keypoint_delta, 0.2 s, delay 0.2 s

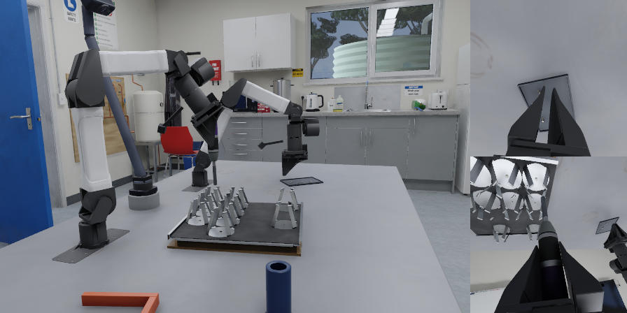R -79 126 1014, 56 82 9, -14 -2 99, 33. L 188 300 1372, 2 100 -2, 18 1 98, 13. Camera 344, 0 16 99, 100 3 0

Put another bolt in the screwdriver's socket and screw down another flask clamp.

R498483498494502508497503488 L517498489477499501521500508
